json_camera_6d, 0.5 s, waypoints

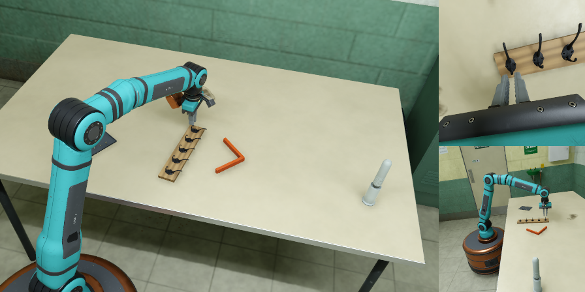R -109 -104 1701, -6 71 71, -35 65 -68, 12. Base. Camera 1199, 5 -71 -71
{"arm": {"position": [-0.109, -0.104, 1.701], "rotation": [0.936, 0.284, -0.206, -0.346, 0.649, -0.678], "gripper": 0.012}, "base": [0.000, 0.000, 0.000]}

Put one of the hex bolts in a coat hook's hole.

{"arm": {"position": [-0.290, -0.081, 1.643], "rotation": [0.808, 0.536, -0.246, -0.568, 0.596, -0.568], "gripper": 0.012}, "base": [0.000, 0.000, 0.000]}
